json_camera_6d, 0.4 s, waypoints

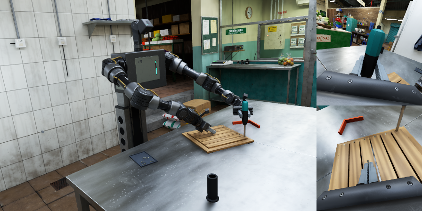R 340 162 1462, 78 50 39, 32 21 -92, 2. L 494 56 1348, -19 26 -95, -98 3 20, 32. Base. Camera 588, -7 -97 -25
{"right": {"position": [0.340, 0.162, 1.462], "rotation": [0.541, -0.841, -0.006, 0.324, 0.215, -0.921], "gripper": 0.002}, "left": {"position": [0.494, 0.056, 1.348], "rotation": [-0.077, -0.964, -0.253, -0.979, 0.026, 0.200], "gripper": 0.032}, "base": [0.000, 0.000, 0.000]}

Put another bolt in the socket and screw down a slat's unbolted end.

{"right": {"position": [0.340, 0.166, 1.462], "rotation": [0.548, -0.836, -0.003, 0.325, 0.217, -0.921], "gripper": 0.003}, "left": {"position": [0.494, 0.047, 1.345], "rotation": [-0.073, -0.963, -0.260, -0.980, 0.020, 0.199], "gripper": 0.000}, "base": [0.000, 0.000, 0.000]}
